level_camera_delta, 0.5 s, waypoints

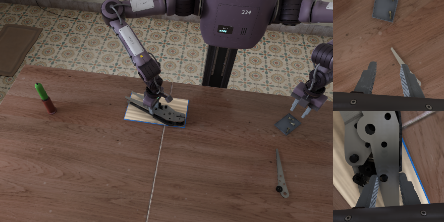R -49 1111 804, 0 100 1, -50 1 -87, 33. L 542 915 654, 0 100 0, 72 0 -70, 38. Base. Camera 1170, 1 81 58, 100 -1 0

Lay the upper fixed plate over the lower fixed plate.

R500501500499501500490 L500500500500500500500 B500500500
